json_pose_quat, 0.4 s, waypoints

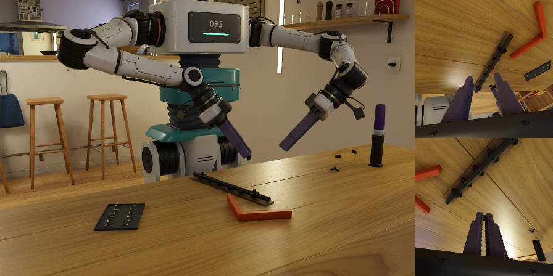R 406 -63 116, 35 49 -80, -71 69 11, 7. L 468 32 136, -38 -54 -75, 62 -75 23, 41. Base. Camera 1261 -708 379, -84 51 -20, 52 86 0
{"right": {"position": [0.406, -0.063, 0.116], "rotation": [0.269, -0.352, 0.880, 0.173], "gripper": 0.007}, "left": {"position": [0.468, 0.032, 0.136], "rotation": [0.217, 0.894, 0.277, -0.277], "gripper": 0.041}, "base": [0.000, 0.000, 0.000]}

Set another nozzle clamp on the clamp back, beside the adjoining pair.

{"right": {"position": [0.347, -0.093, 0.098], "rotation": [0.119, -0.225, 0.962, 0.103], "gripper": 0.000}, "left": {"position": [0.450, 0.087, 0.134], "rotation": [0.239, 0.947, 0.075, -0.199]}}
